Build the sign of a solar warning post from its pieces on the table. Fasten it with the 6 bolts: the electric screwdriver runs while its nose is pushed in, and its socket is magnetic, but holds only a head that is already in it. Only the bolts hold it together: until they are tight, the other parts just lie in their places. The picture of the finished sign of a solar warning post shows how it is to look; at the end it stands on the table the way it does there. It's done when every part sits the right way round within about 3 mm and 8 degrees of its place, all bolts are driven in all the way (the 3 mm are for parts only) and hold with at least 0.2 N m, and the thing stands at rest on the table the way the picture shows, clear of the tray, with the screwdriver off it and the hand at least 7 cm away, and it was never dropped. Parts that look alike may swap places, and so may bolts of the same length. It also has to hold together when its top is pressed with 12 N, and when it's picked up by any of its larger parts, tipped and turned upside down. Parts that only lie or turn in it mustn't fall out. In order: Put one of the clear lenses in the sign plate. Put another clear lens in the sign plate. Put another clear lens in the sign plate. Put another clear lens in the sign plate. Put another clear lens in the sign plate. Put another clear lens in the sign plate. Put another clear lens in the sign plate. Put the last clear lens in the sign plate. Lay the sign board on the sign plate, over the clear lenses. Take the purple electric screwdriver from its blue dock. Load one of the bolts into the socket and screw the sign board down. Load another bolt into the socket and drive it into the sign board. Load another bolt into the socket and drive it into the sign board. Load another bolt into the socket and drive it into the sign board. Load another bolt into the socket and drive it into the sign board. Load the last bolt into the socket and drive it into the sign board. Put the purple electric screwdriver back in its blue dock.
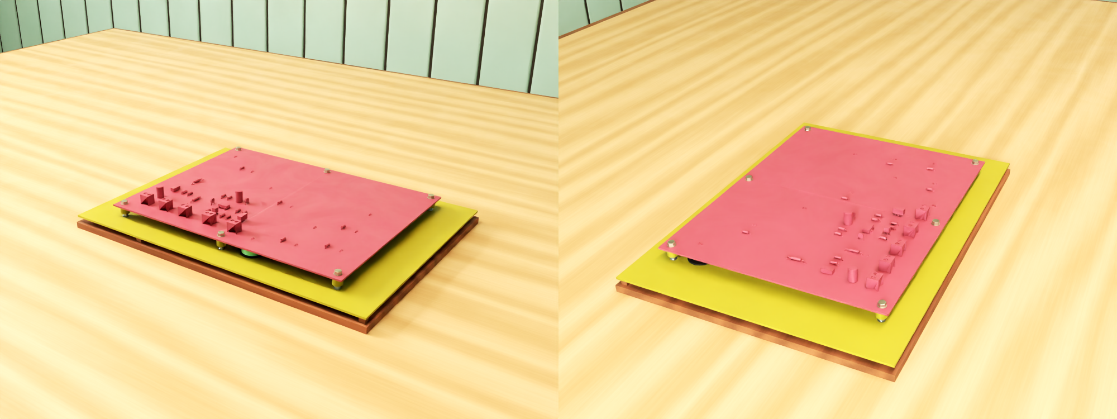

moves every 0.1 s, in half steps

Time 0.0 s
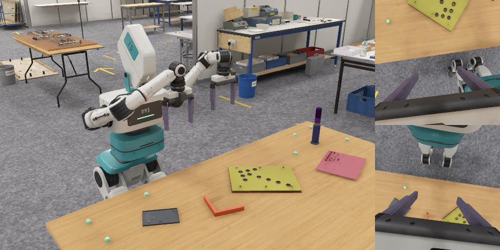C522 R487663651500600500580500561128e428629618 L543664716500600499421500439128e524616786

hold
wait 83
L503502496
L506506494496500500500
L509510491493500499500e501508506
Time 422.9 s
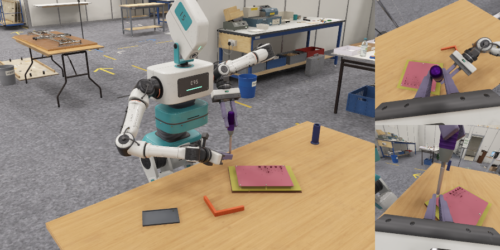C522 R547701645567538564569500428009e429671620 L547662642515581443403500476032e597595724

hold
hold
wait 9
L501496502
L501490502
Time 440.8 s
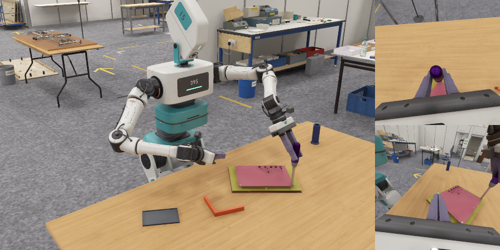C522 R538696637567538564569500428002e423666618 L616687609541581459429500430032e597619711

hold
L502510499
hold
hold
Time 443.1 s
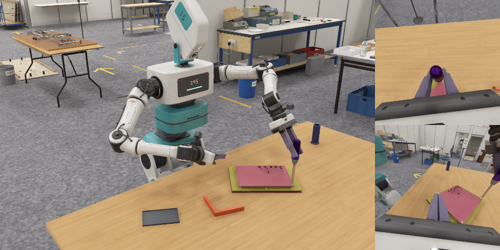C522 R539697637566538564569500428002e423666618 L616683609541581458428500430032e597617712

R519510519 L499448498
R527514529 L496424500502502499500
R530516531 L480416506502504499500
R525514525 L449434523501510502500
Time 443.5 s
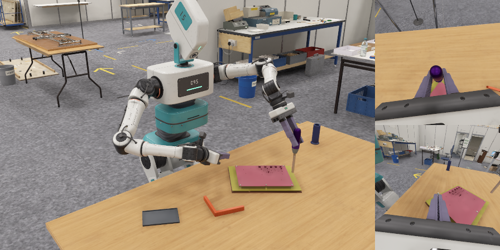C522 R544699642566538564570500428002e427669619 L614668610540581458427501432032e596610713

R517510518 L421458538501518502500
R507506510 L406474544501520502500
L400482547501520502500e509470534
L398486548503522501500
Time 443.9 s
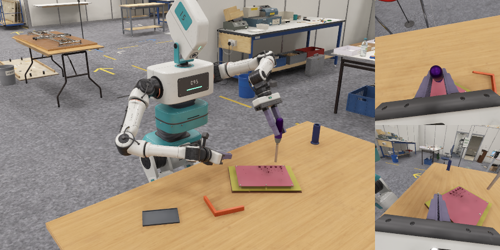C522 R547701645566538564569500428002e429670619 L595661619533581452418500443032e599603721

L401486548503522501500
L405486547501522502500
L406488546501522502500
L403488543500520500500
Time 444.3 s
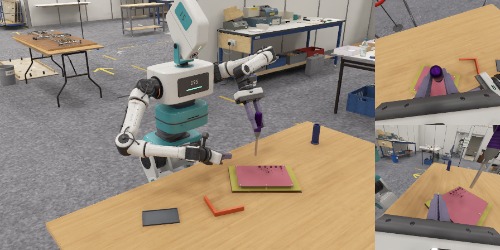C522 R547701645566538564569500428002e429670619 L574658629525582448409500458032e600598726

L403488543500520500500
L405488542500520500500e489476501
L414488539498520501500
L435492531498514501500
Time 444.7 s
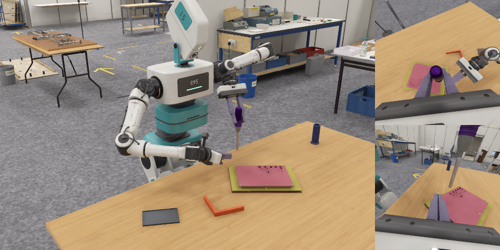C522 R547701645567538564569500428002e429670619 L553655638517581444404501472032e598594726

L459494520500510500500
L482496509
hold
L500500500
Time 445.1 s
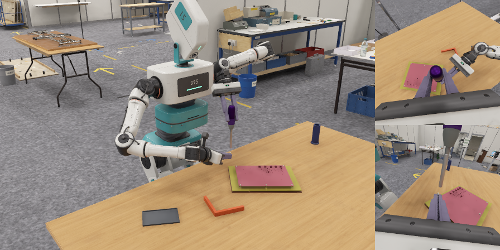C522 R547701645566538564569500428002e429670619 L548655641515581443403501476032e597593726

hold
hold
L500498500
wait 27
L499508503
L497516504
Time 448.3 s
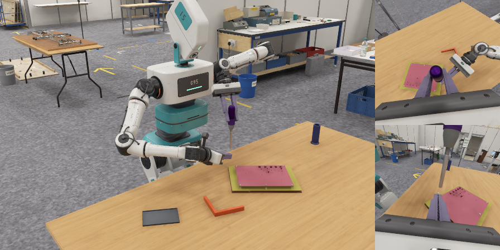C522 R547701645567538564569500428002e429670619 L548655641515581443403501476032e597593726

L499520503
L499520503
L501516502
R500498500 L500510500
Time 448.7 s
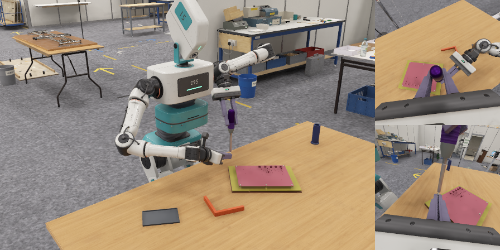C522 R547701645566538564569500428002e429670619 L548660642515581443403501476032e597595725

L500506500
L500504500
L503502501
L503502501
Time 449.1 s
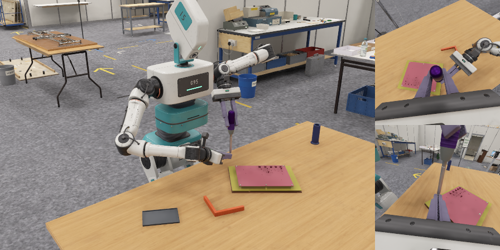C522 R547701645566538564569500428002e429670619 L548661642514581443403500476032e598596725

hold
L502500504
L500500504
hold
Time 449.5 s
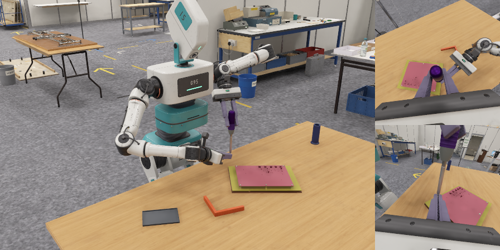C522 R547701645566538564569500428002e429670619 L548661642514581443403500476032e598596725

L498500501
L496500497
hold
L499500498
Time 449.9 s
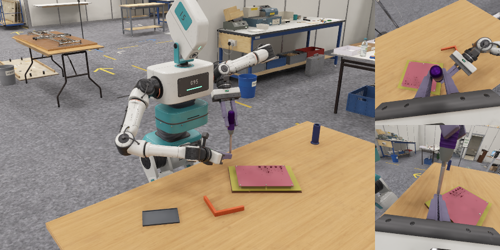C522 R547701645566538564569500428002e429670619 L547661642515581443403501476032e597596724

hold
hold
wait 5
L503500501498488501500
L505500502500454500500e456472460
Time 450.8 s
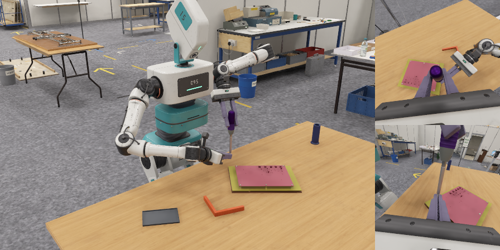C522 R547701645566538564569500428002e429670619 L548661642519581445405500467032e597595724

L508500502500422500500
L507500505500412500500
L508500507498410501500
L508500511498410501500
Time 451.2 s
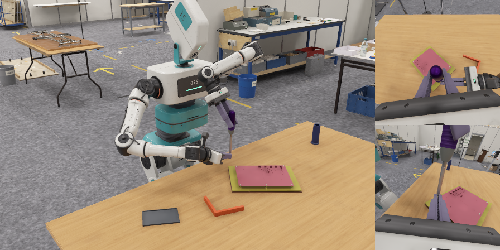C522 R547701645566538564569500428002e429670619 L550661643550581470447501415032e579589708

L506500511497420499500
R499500498502500499500 L502500508497444499500
L500500504500482500500
L498500496500538500500
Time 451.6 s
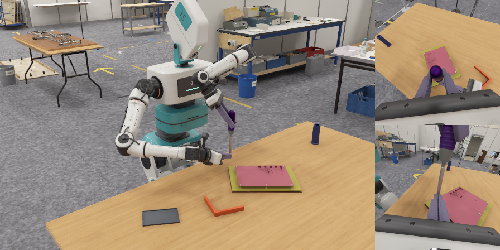C522 R546701645567538565569501428001e429670619 L550662644557581484473500404032e568590700

L497498490500582500500
L495498491501598502500e587494569
R501500502 L491498491503598501500
L487500493502598499500
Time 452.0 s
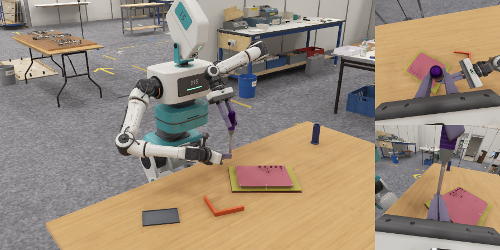C522 R547701645567537565569501428002e429670619 L549662642531581450415500448032e587590714

L488498495502584499500
L493496499500546500500
L496496500500514500500
hold
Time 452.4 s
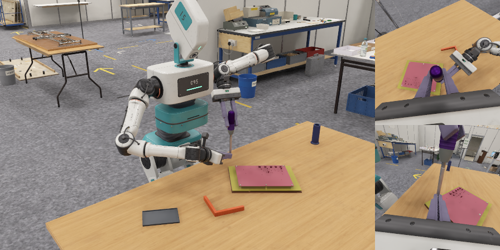C522 R547701645567537565570501428002e429670619 L547661642515581443403501476032e598596724

hold
hold
hold
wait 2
R500502500498500501514 L501500502
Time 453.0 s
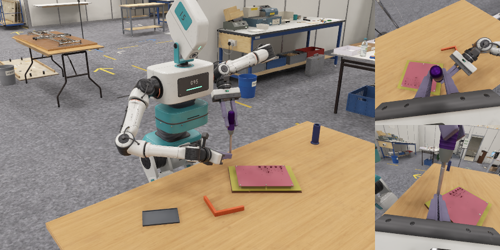C522 R547701645567537565570501428002e429670619 L548661642515581443403500476032e598596724

R500502500498500501508
hold
hold
hold
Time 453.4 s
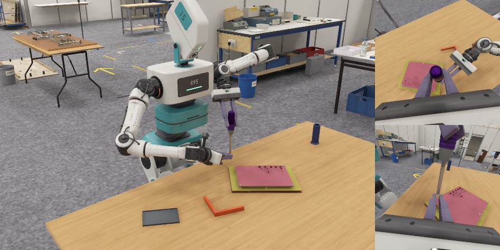C522 R547701645566538564570500428009e429670619 L548662642514581443403500476032e598596725

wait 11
L498496501
L498490501
R495498496 L500482500
R483496484 L500476500
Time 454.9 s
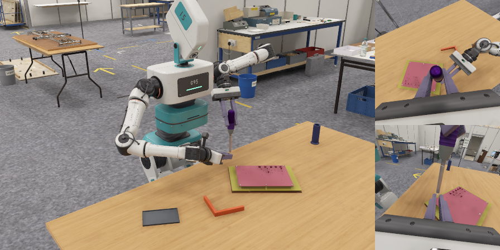C522 R546701644566538564570500428009e429670619 L547660642514581443403500476032e598595725

R465494469495500503500 L507482501
R449492455489500508500 L523498506500498500500
R441492454481498515500 L543518513500494500500
R441496461476496519500 L564532518500492500500
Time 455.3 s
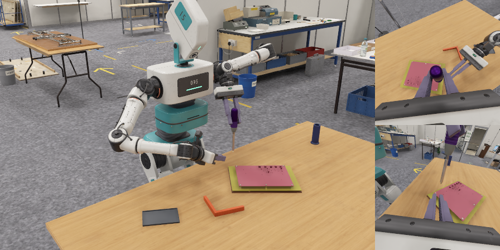C522 R536699636564547561570498428009e421663617 L553660643516581443404500474032e600596729

R443498465476496522500 L579536524500490500500e534524550
R443498465474496523500 L585538527500488500500
R442498463473496521504 L587538526502488499500
R442498463475496520500 L587540526502488499500
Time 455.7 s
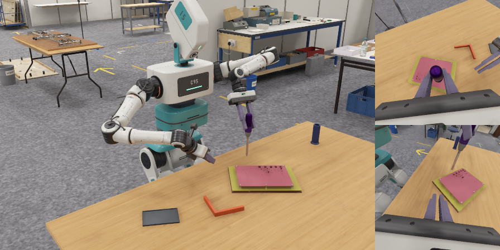C522 R523699628553568550572496431009e415653615 L571668648520581445406500466032e608603741

R442496463476496522513 L583540524500490500500
R440496464474496523500 L571544523500492500500
R440496464474496523520 L551544518500492500500
R439496462477496524500 L523542508
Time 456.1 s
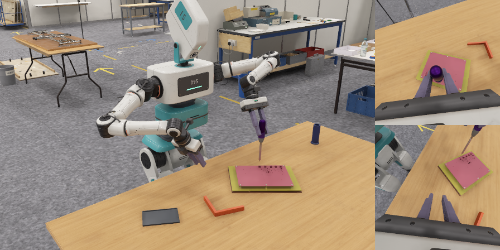C522 R510698619538585536574495433029e411646615 L587678653523581446408500460032e612611751

R438496461477494524500 L505530502
R438494461476494522500 L500512500
R439492462477496524500
R440492464477496524500
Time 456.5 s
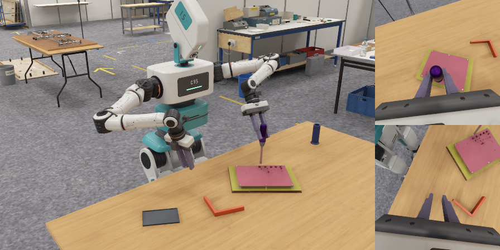C522 R496696610521596520577496437029e409642615 L588683653524581447409500459032e613613751

R442494463477494524500
R444494464477494524500
R452494469481496519500
R465494478485498515500
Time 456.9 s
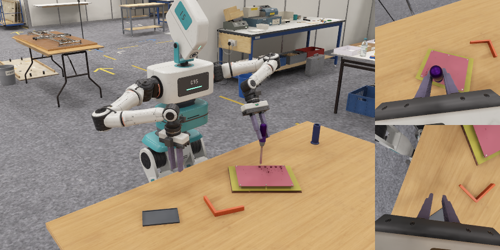C522 R484695603505600504580499440029e408639615 L588683653524581447409500459032e613613751

R480496488491498509500
R493498495
R497500499
hold
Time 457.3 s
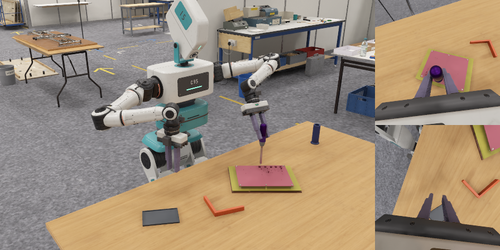C522 R481694601500600500581500441029e408639615 L588682653524581447409500459032e613613751

hold
hold
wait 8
L498500501e497494499
Re501496497 L498504501
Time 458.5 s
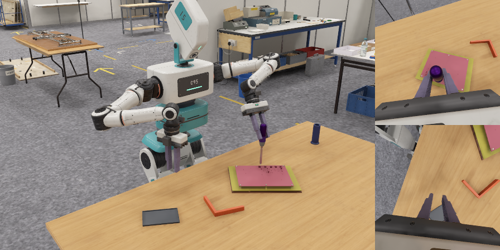C522 R481694601501600500581500441029e408639615 L588683653524581447409500459032e612613751

L498506501e499500498
Re502498499 L500504500
hold
L500502500
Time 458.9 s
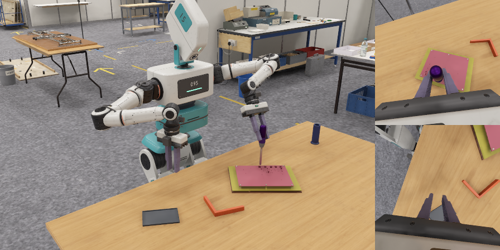C522 R481694601500600500581500441029e408639615 L587684653524581447409500459032e612614751

L500500500
hold
L500502500
hold
L500502500
L500504500
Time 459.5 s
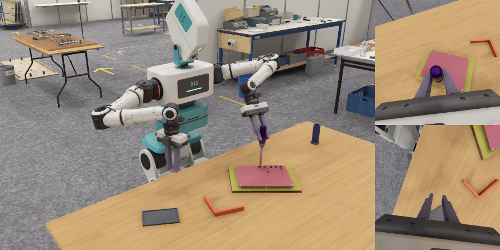C522 R481694601501600500581500441029e408638615 L587684653524581447409500459032e612614750

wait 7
L500502500
L500500500
hold
L498500501
L497500499
L498500496
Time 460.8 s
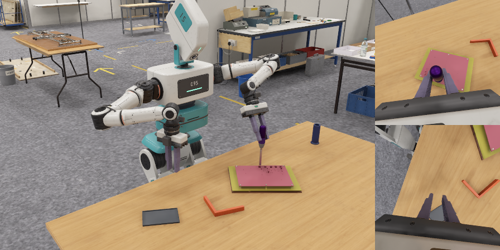C522 R481694601501600500581500441029e408638615 L587685653524581447409500459032e612614750

L502498495
hold
L503496501497500499500
L504496503
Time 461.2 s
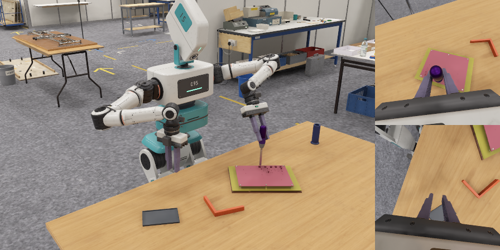C522 R481694601501600500581500441029e408638615 L587685653524581447409500459032e612614750

L503498505
hold
L499500503
L496500502
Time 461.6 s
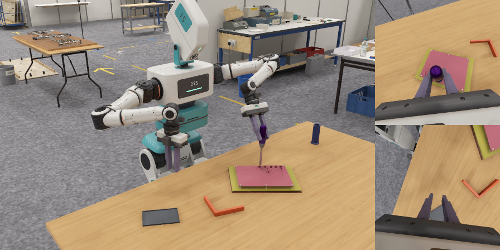C522 R481694601501600500581500441029e408638615 L587684654524581446409500459032e612614751

L496500500
L496500497
L497500495
L500500496
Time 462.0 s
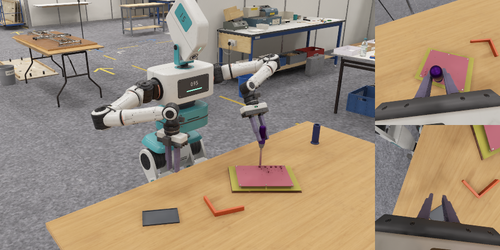C522 R481694601501600500581500441029e408638615 L587685653524581447409501459032e612614750

L503498496
L505498497
L507498501
L506498503
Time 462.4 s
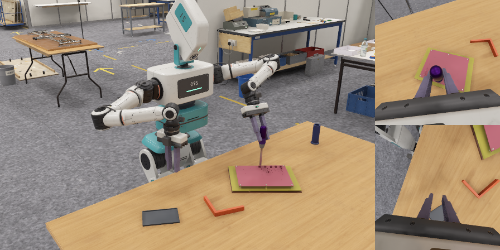C522 R481694601501600500581500441029e408638615 L588685653523582447409499459032e612614750

L503498505
L500498504
L497498504
hold
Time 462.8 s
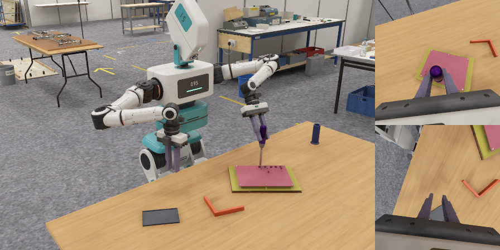C522 R481694601501600500581500441029e408638615 L588685654524581446409499459032e612615751

L499502498
hold
L501500497
hold
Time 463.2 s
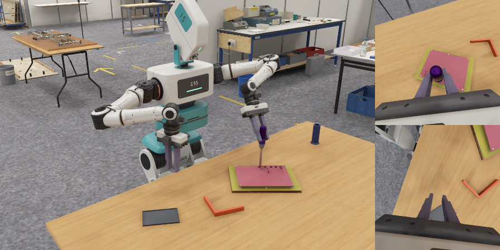C522 R481694601501600500581500441029e408638615 L587685653524581447409500459032e612615751

hold
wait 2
L500498500
L500500500
L498504501
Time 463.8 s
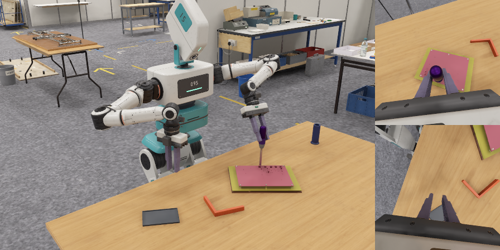C522 R481694601501600500581500441029e408638615 L587686653524581447409500459032e612615750

L498506501
L500506500
L502512499
L502514499
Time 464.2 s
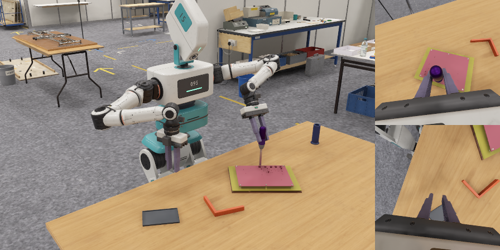C522 R481694601501600500581500441029e408638615 L587686653524581447409500459032e612615750

hold
hold
hold
hold
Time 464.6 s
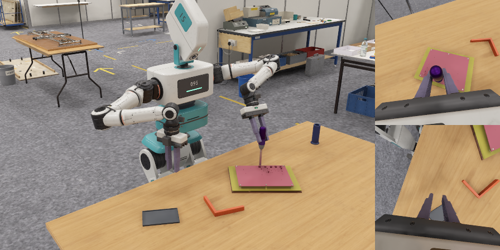C522 R481694601501600500581500441029e408638615 L587686653524581447409500459032e612615750

hold
hold
hold
hold
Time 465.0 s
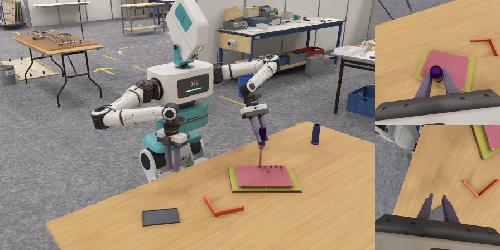C522 R481694601501600500581500441029e408638615 L587686653524581447409500459032e612615750

L502510499
hold
hold
hold
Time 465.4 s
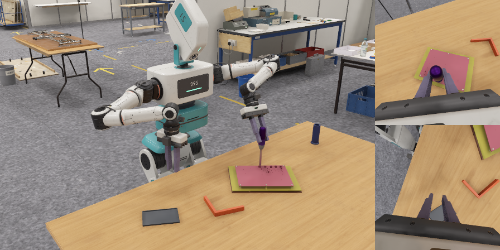C522 R481694601501600500581500441029e408638615 L587687653524581447409500459032e612615750

hold
hold
hold
L502510499
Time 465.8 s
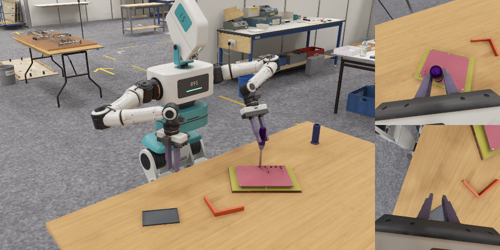C522 R481694601501600500581500441029e408638615 L587687653524581447409500459032e612615750

hold
hold
hold
hold
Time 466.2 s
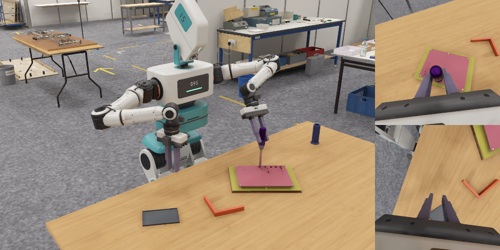C522 R481694601501600500581500441029e408638615 L587687653524581447409500459032e612615750

L503508501
hold
hold
L502510499
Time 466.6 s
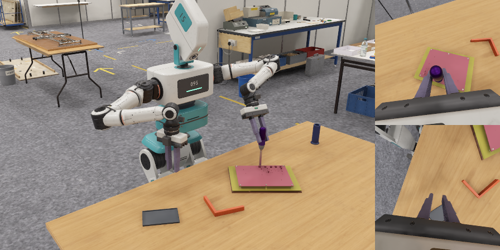C522 R481694601501600500581500441029e408638615 L587687653524581446409500459032e613616750

hold
hold
hold
hold
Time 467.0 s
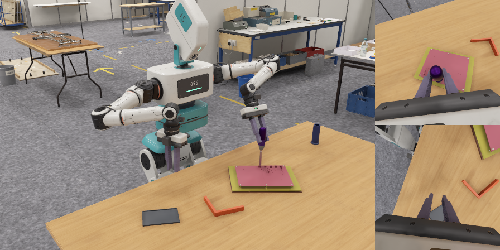C522 R481694601501600500581500441029e408638615 L587687653524581447409500459032e613616750

hold
hold
hold
hold
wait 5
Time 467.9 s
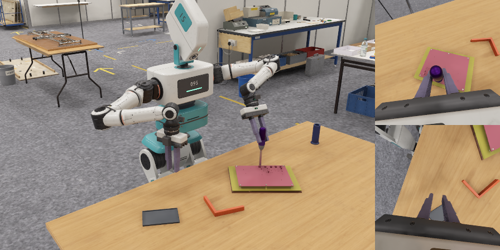C522 R481694601501600500581500441029e408638615 L587687653524581447409500459032e613616750

L502504499
L500498500
L501492502
L501490502
